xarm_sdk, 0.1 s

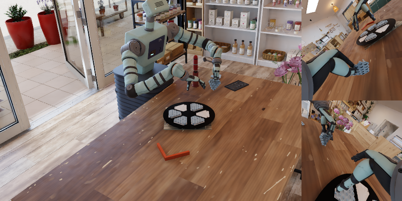R 531 -164 136, 2 26 -97, 83 53 16, 81, tips 13 -11 103, 17 85 105, 3 89 105. L 548 67 98, 5 -28 -96, -62 74 -25, 0, tips 13 -34 104, 14 -43 105, 5 -37 57. Base. Camera 1378 -1670 1007, -55 68 -48, 80 60 -7
right.set_servo_cartesian([530.7, -163.8, 136.4, 170.5, -11.7, 124.5])
right.set_gripper_position(850)
right.move_thumb(13.1, -10.6, 103.2)
right.move_index(17.5, 85.4, 105.4)
right.move_middle(3.1, 89.3, 105.1)
left.set_servo_cartesian([547.6, 66.5, 97.7, -165.7, -7.9, -142.0])
left.set_gripper_position(0)
left.move_thumb(13.0, -33.8, 104.1)
left.move_index(13.9, -43.5, 105.2)
left.move_middle(5.3, -36.6, 56.7)
base.move(0.0, 0.0, 0.0)

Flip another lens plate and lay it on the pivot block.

right.set_servo_cartesian([521.1, -195.1, 138.5, 174.4, -8.4, 116.3])
right.move_thumb(13.2, -9.7, 103.7)
right.move_index(17.7, 88.7, 104.0)
right.move_middle(3.1, 89.4, 105.1)
left.set_servo_cartesian([548.2, 71.9, 100.7, -174.3, -7.6, -136.8])
left.set_gripper_position(4)
left.move_thumb(12.9, -37.3, 102.8)
left.move_index(14.6, -39.5, 103.9)
left.move_middle(5.2, -36.6, 57.1)
base.move(0.1, 0.1, 0.0)
